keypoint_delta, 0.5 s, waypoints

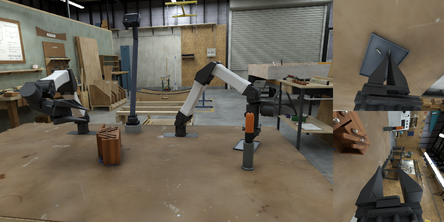R -328 199 900, 95 26 -19, 28 -96 8, 40. L 405 404 1107, -1 100 -1, 96 1 -29, 6. Camera 419, -1 21 98, 100 3 0

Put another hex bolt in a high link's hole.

R500500500500500500500500500 L498487501501499497512500493
